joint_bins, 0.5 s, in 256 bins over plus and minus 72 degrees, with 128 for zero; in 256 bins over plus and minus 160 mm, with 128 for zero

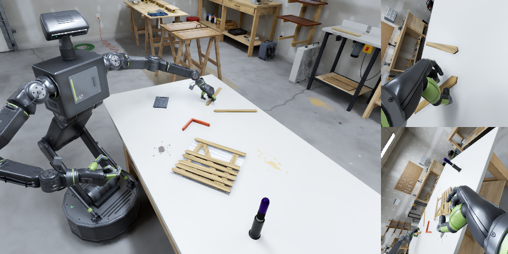R joints 22 66 -30 98 148 -34 15, 495 -228 248, 0 100 0, 98 0 -21, 25, tips 16 19 106, 16 75 107, 6 44 74, -10 40 66, -22 40 59. L joints 21 72 -30 46 94 -35 -40, 410 746 25, -4 25 -97, -99 -12 1, 23, tips 16 -21 106, 17 -73 107, 6 -43 74, -10 -40 66, -21 -39 60. Torso joints 401. Base. Camera 1095 -695 942, -40 70 -59, 85 52 4

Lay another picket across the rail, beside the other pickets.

128 128 128 128 128 128 128 66 128 128 128 128 128 128 128 128 128 128 128 128 128 128 128 129 126 128 126 128 129 126 61 128 128 128 128 128 128 128 128 128 128 128 128 128 128 128 128 128 128 128
